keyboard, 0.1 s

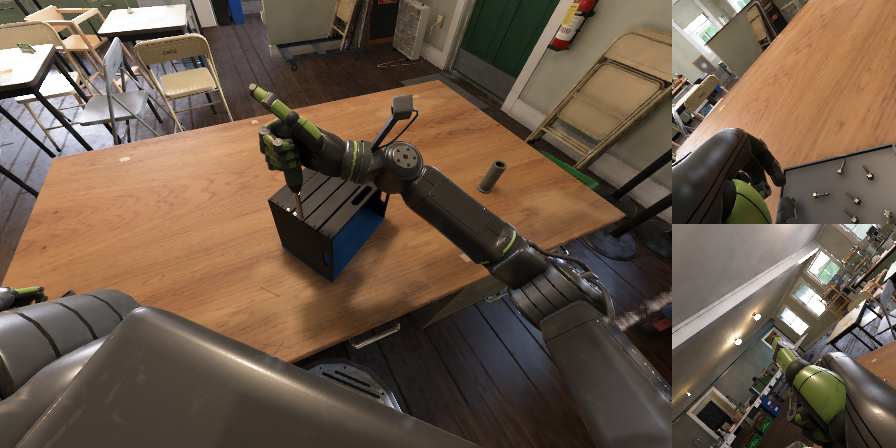R -118 214 276, -81 -9 -58, -56 -18 81, 0, tips 64 95 80, 22 34 62, 6 32 58, -11 29 54, -28 42 70. L -658 567 171, 3 99 17, -18 17 -97, 3, tips 18 -34 106, 18 -61 108, 6 -43 74, -9 -41 66, -22 -39 59. Base. Camera 609, 0 80 59, 100 0 0

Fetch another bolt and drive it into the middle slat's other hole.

R> r1 s1 L> x1
